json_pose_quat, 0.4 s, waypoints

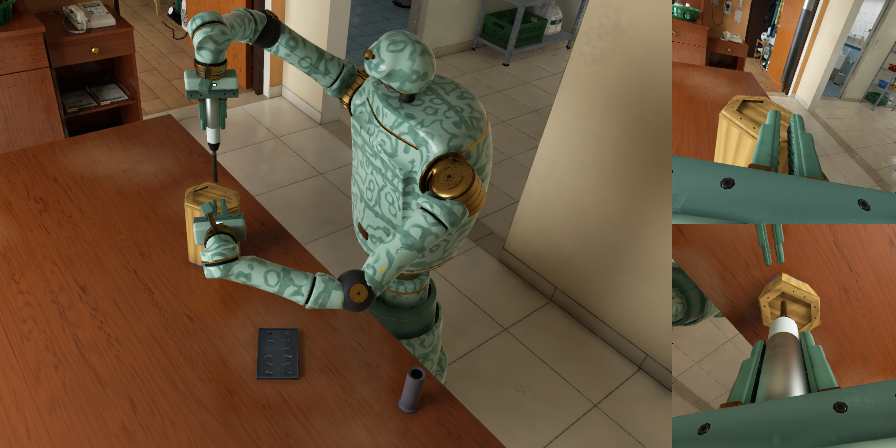R 524 -115 437, 0 0 -100, 98 -17 0, 31. L 539 -38 263, -25 -97 -6, -97 25 6, 9. Base. Camera 835 1080 1133, -38 -69 -62, -90 42 9
{"right": {"position": [0.524, -0.115, 0.437], "rotation": [0.000, 0.766, 0.643, 0.000], "gripper": 0.031}, "left": {"position": [0.539, -0.038, 0.263], "rotation": [0.556, 0.463, -0.561, 0.403], "gripper": 0.009}, "base": [0.000, 0.000, 0.000]}

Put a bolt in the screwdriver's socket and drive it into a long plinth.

{"right": {"position": [0.542, -0.122, 0.413], "rotation": [0.002, 0.766, 0.643, 0.000], "gripper": 0.000}, "left": {"position": [0.527, 0.020, 0.219], "rotation": [0.493, 0.630, -0.545, 0.251], "gripper": 0.010}}
